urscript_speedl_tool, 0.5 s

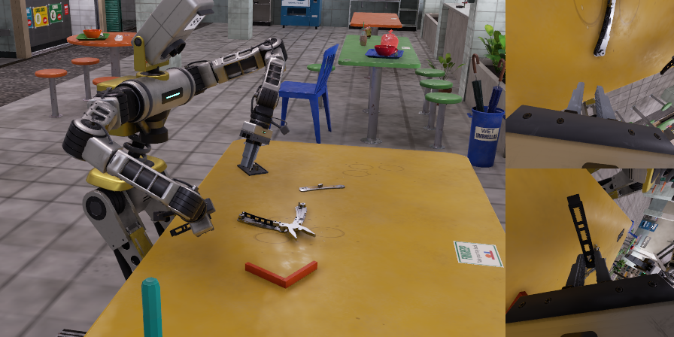R -121 640 1391, 11 56 82, -41 -73 55, 18. L -9 594 1702, -29 92 -28, -50 -39 -78, 22. Base. Camera 747, 0 34 94, 100 -1 0

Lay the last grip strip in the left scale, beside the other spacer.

speedl(in_tool([-0.085, 0.103, 0.126, -0.30, -0.71, 0.91]), a=5) # right
rq_move(255) # right
speedl(in_tool([0.011, 0.220, 0.027, 0.27, 0.00, 0.15]), a=5) # left
rq_move(212) # left
set_base([0.000, 0.000, 0.000])
